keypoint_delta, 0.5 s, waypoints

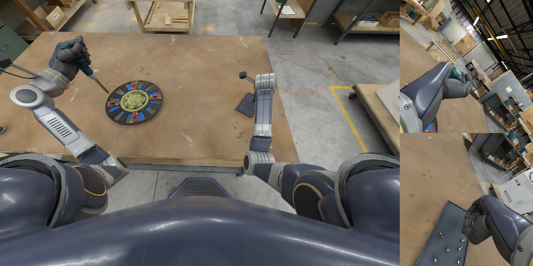R 305 570 483, 0 100 0, 66 0 76, 0, tips 17 41 105, 19 54 107, 7 45 63, -10 43 56, -22 42 51. L -363 271 458, 87 -5 50, 50 11 -86, 0, tips 35 -65 102, 20 -39 66, 5 -38 67, -9 -33 62, -22 -32 60. Base. Head 0 64. Camera 1350, 0 90 44, 100 0 0

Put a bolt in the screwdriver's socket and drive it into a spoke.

R492492499507500500506500501t503513491i503487491m499500500r500500500l500500501 L510499500501500498501500498t499497498i501493489m499493489r499489491l500491487 B500500500 E499500
